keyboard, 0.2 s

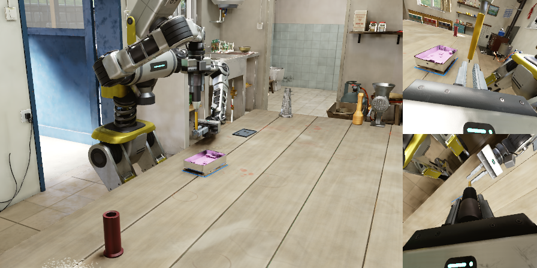R -18 278 1564, 1 100 0, 81 -1 59, 36. L -16 467 1575, -46 6 -89, -89 1 46, 14. Base. Camera 553, 0 29 96, 100 -1 0

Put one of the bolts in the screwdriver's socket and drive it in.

R> d11 r7 s23 q4 x10
